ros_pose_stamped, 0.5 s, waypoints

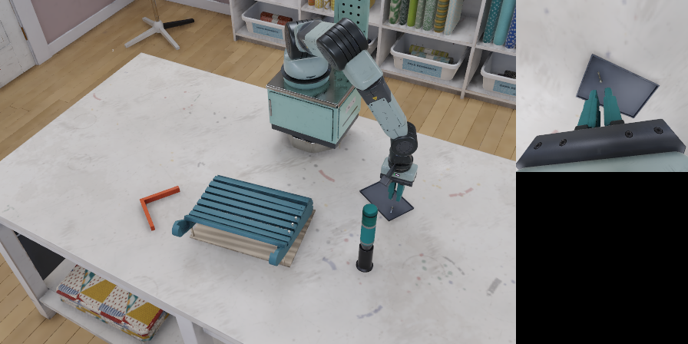R 194 370 49, 0 0 -100, 7 -100 0, 13. Camera 1338 678 1272, -59 -41 -69, -51 85 -7
pose: {position: {x: 0.1939, y: 0.3702, z: 0.0495}, orientation: {x: -0.999, y: -0.037, z: 0.001, w: 0.000}}
gripper: {position: 0.0126}

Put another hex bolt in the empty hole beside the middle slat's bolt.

pose: {position: {x: 0.2020, y: 0.3691, z: 0.0161}, orientation: {x: -0.998, y: -0.060, z: 0.001, w: 0.000}}
